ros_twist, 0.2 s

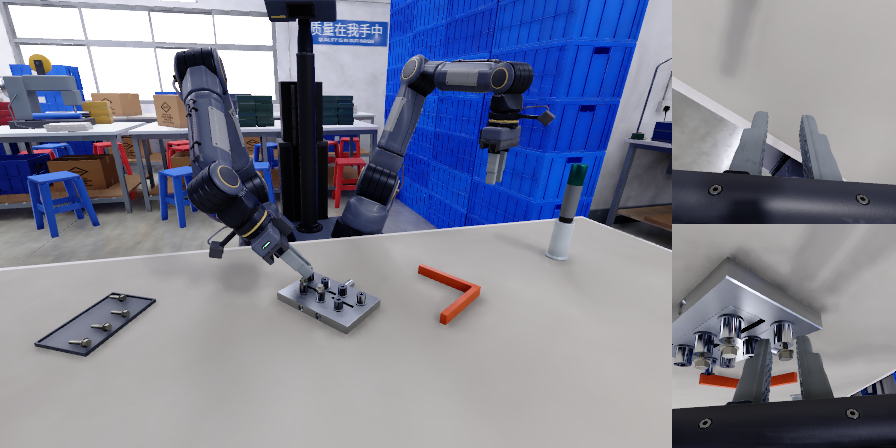R 450 -85 46, 1 66 -75, -100 0 -1, 20. L 332 401 172, 1 0 -100, 50 -86 1, 25. Base. Camera 1046 -164 369, -91 22 -36, 23 97 0

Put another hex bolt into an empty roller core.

right_twist: {linear: {x: -0.002, y: -0.001, z: 0.027}, angular: {x: 0.00, y: 0.00, z: 0.00}}
right_gripper: {position: 0.020}
left_twist: {linear: {x: 0.000, y: 0.000, z: 0.000}, angular: {x: 0.00, y: 0.00, z: 0.00}}
left_gripper: {position: 0.025}
cmd_vel: {linear: {x: 0.000, y: 0.000}, angular: {z: 0.00}}
